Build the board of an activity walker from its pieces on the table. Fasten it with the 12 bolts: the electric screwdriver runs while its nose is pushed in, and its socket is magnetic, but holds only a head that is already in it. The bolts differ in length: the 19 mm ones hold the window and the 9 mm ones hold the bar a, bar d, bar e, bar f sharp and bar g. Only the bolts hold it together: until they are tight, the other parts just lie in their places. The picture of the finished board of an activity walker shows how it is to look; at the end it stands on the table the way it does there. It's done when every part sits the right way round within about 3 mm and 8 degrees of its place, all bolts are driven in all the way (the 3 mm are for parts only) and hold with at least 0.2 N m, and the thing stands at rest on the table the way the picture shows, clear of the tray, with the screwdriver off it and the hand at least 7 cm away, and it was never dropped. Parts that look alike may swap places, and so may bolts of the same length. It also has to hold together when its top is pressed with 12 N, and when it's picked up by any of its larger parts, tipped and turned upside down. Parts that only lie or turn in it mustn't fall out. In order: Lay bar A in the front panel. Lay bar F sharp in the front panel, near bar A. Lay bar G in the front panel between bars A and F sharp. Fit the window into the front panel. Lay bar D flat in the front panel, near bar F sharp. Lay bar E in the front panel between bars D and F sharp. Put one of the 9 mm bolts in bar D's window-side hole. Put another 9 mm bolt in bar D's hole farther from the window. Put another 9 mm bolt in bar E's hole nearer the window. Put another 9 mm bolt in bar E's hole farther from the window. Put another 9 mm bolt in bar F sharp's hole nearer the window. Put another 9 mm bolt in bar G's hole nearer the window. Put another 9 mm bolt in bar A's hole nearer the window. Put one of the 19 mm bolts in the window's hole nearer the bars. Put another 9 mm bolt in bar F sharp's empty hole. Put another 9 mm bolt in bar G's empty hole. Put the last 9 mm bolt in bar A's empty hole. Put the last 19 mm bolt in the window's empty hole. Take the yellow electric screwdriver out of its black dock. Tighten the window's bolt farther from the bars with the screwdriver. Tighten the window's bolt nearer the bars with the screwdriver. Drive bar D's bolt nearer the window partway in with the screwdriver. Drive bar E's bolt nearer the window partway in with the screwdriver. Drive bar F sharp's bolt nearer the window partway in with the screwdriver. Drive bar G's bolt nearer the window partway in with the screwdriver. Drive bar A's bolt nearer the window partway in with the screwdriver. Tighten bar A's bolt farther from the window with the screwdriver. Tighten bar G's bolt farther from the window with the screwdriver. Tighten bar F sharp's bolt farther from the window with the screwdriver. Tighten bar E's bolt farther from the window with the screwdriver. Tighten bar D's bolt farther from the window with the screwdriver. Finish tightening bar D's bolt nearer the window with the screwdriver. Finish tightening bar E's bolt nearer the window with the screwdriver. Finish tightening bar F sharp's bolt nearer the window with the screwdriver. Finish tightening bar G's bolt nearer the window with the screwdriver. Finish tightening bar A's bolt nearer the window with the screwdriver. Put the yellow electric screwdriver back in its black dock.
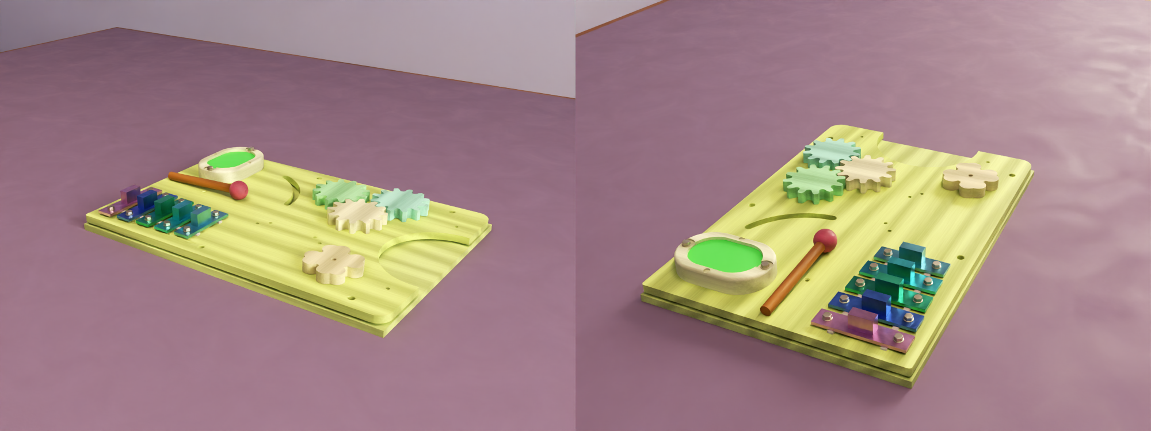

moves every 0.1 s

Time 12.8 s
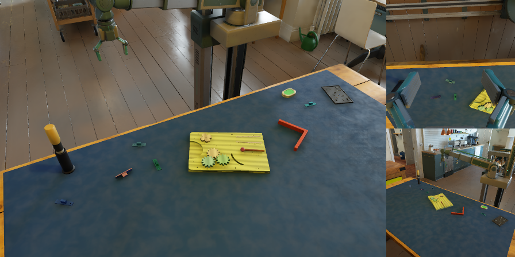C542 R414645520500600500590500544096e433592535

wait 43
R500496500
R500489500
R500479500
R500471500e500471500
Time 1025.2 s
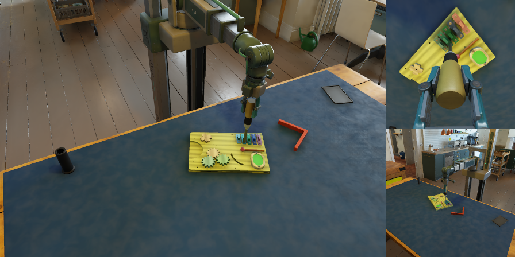C542 R549670461499600499572500431034e540613484

hold
hold
R500503500
hold
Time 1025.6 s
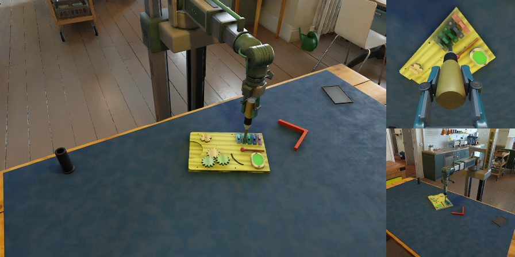C542 R549671461499600499572500431034e541613484

hold
hold
hold
hold
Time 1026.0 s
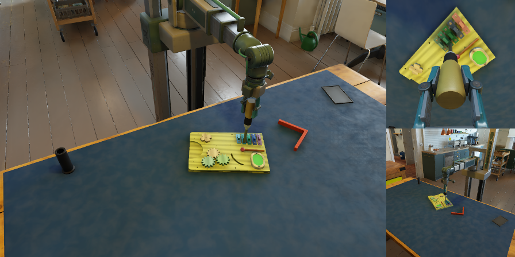C542 R549671461499600499573500431034e540613484

hold
hold
hold
hold
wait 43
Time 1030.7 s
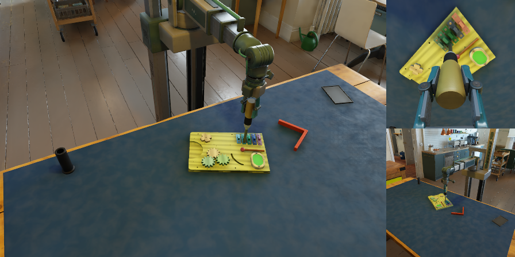C542 R549671461499600499572500431034e540613484

hold
hold
hold
hold
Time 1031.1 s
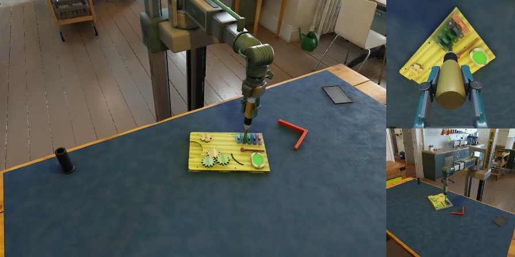C542 R549671461499600499572500431034e540613484

hold
R499501499
R499500498501500500500
R500498497502500500500
R504499493504500503500
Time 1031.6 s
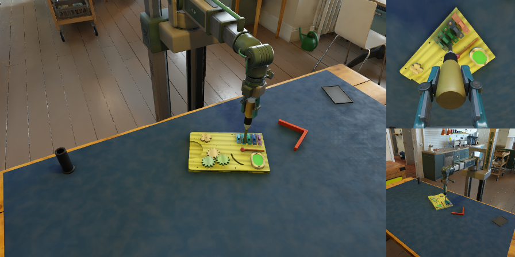C542 R549670460499600500572501431034e540613483

R508500490507500506500
R513501487509500509500
R514502486510500510500
R515503486510500511500
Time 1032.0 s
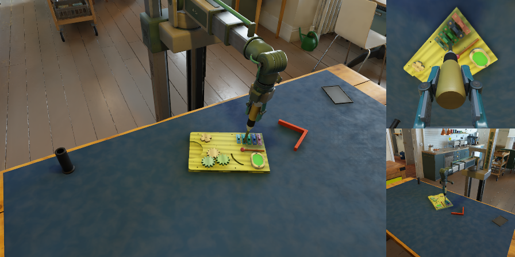C542 R553670456489599511572515432034e548613474

R515504486510500511500
R516505485510500511500
R515506485510500511500
R513505487509500510500
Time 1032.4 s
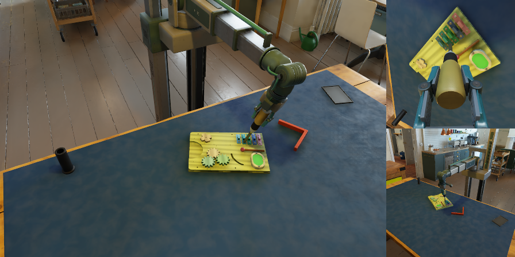C542 R558672451477595523568532435034e559616462

R511504490507500508500
R506499494504500505500
R500494499501500501500
R491489506496500496500
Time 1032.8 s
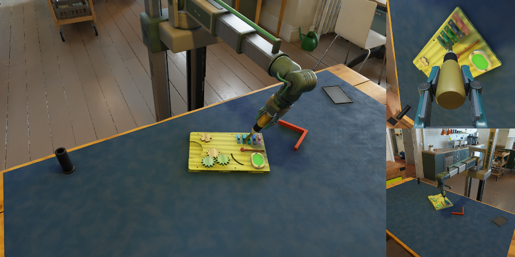C542 R560672449472592527567539436034e566619455

R482488513492500491500
R474489518488500487500
R469490522486500485500
R467492523485500485500
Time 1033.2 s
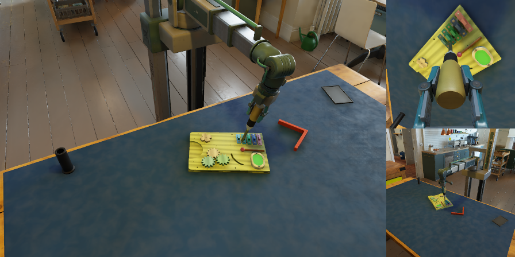C542 R551668455486598514571519432034e552613467

R468494522486500485500
R475498518489500488500
R483500512492500492500
hold
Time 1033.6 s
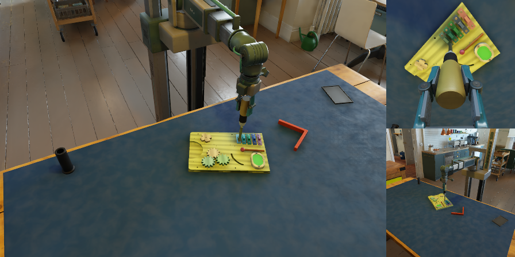C542 R543668461500600501572501431034e536611483

R497500502
hold
hold
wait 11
R500499500500500499500
